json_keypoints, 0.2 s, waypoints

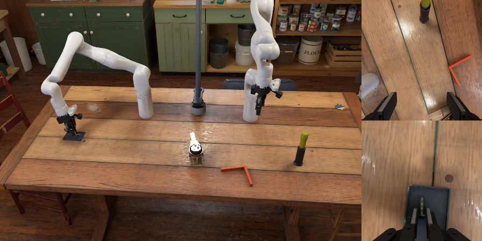R 301 -721 791, -2 20 -98, 100 7 0, 13. L 369 341 1051, 0 0 -100, 96 -29 0, 81. Camera 1814 136 2060, -79 -11 -60, -11 99 -4
{"right": {"points": [302.5, -745.2, 908.6, 283.9, -722.5, 791.0, 317.1, -720.0, 791.0]}, "left": {"points": [368.6, 340.9, 1170.5, 417.1, 326.1, 1050.7, 320.9, 355.4, 1050.4]}}

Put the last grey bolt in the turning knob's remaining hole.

{"right": {"points": [302.4, -745.2, 912.1, 287.1, -722.3, 794.5, 314.0, -720.3, 794.5]}}
